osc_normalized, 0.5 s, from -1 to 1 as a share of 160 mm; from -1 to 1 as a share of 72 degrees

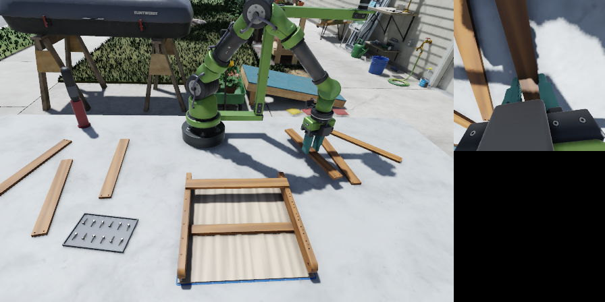R 149 382 47, 0 0 -100, 28 -96 0, 32. Camera 838 10 551, -80 8 -60, 7 100 5

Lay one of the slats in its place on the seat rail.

[0.467, -0.426, 0.279, 0.031, 0.014, 0.275, 0.53]
